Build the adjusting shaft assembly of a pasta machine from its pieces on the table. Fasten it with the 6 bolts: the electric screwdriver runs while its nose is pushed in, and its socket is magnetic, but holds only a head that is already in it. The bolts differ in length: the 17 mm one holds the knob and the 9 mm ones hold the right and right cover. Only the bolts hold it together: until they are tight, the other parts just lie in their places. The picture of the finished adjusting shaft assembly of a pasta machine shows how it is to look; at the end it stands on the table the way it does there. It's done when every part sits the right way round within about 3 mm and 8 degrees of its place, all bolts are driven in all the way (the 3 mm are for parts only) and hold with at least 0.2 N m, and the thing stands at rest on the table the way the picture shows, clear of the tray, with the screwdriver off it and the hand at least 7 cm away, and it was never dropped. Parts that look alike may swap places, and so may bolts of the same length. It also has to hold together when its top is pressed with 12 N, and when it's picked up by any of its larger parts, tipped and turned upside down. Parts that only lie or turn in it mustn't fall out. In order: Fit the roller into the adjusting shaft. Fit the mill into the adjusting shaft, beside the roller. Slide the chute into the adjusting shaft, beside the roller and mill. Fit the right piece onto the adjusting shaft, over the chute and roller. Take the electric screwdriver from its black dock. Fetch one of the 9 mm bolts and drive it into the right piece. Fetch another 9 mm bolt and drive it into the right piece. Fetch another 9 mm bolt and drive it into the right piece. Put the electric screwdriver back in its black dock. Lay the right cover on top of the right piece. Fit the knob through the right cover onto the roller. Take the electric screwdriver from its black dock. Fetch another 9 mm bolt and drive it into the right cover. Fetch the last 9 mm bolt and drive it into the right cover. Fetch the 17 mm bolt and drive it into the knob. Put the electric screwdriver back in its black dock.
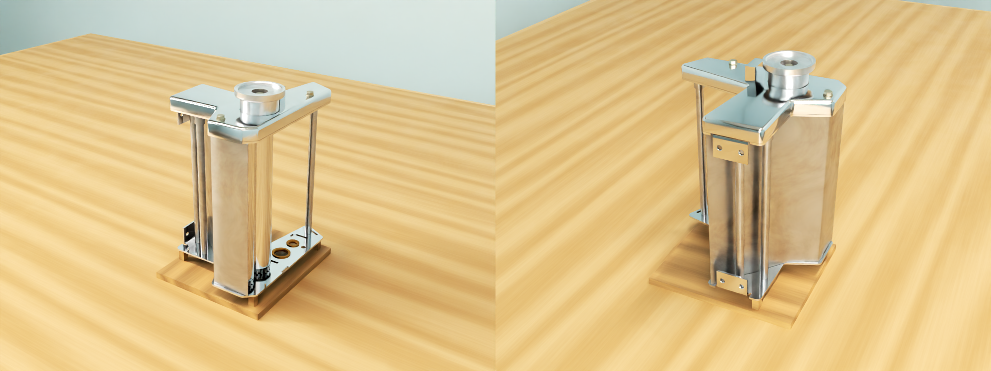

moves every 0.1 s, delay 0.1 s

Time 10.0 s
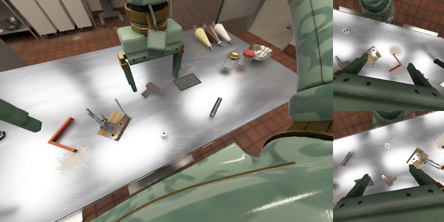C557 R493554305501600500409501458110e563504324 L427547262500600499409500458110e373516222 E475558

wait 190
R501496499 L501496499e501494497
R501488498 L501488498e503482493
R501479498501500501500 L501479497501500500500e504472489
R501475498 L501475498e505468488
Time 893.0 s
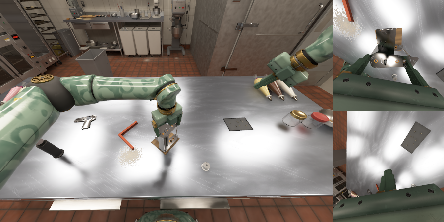C546 R597569349468588535565547440000e630531260 L503604320505600502585495553099e429543304 E500546

L500501500500498499500
L500501499500500499500
L500502499500502500500
L500503500501502500500
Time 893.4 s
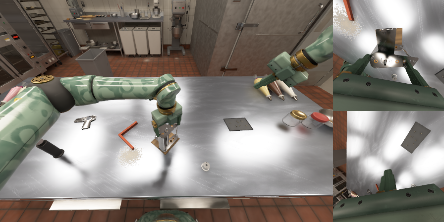C546 R597569349468588535565547440000e630531260 L503604320505600501584495554099e429543304 E500546

L500503500501501500500
L500504500501500500500
L500504500501499500500
L500503500501498499500
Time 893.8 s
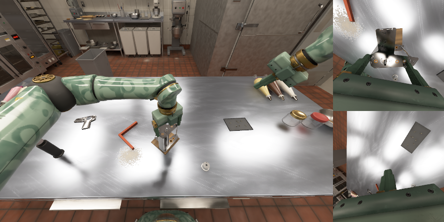C546 R597569349468588535565547440000e630531260 L503605320503600501585497553099e430543304 E500546

L500503500501498499500
L500502500501498499500
L500502499501497499500
hold
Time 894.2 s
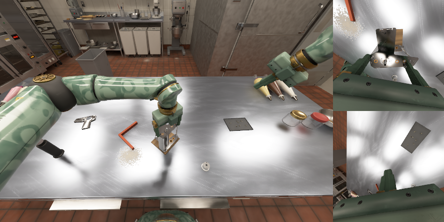C546 R597569349468588535565547440000e630531260 L502605320503600502584497555099e430543304 E500546

L500502499501498499500
L500503500
hold
L500505500
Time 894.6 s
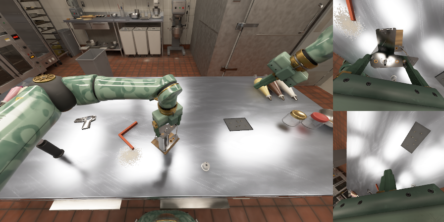C546 R597569349468588535565547440000e630531260 L502605320502600502583497556099e430543304 E500546

L500506500
L500508500
L500509500501499498500
hold
L500509500501500498500
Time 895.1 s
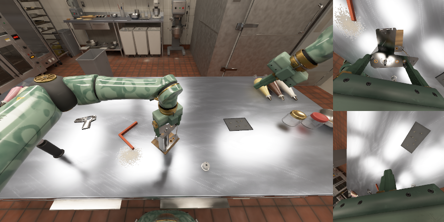C546 R597569349468588535565547440000e630531260 L502605320502600502583498556099e431543304 E500546

L501507500501502499500
L501505499500503500500
L500503499500502500500
L500501500501501500500
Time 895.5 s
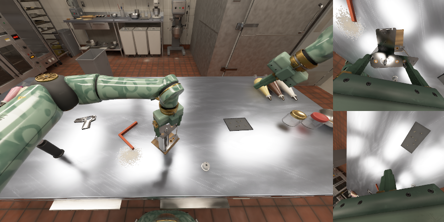C546 R597569349468588535565547440000e630531260 L503605320500600501584499555099e432542304 E500546

L500501500501501500500
hold
hold
hold
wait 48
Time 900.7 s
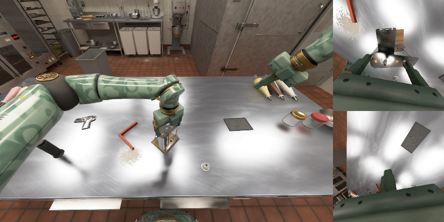C546 R597569349468588535565547440000e630531260 L503605320499600501584500554099e432542304 E500546

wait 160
L500500500501500498500
L500499500501500495500
L499499500501499494500
hold
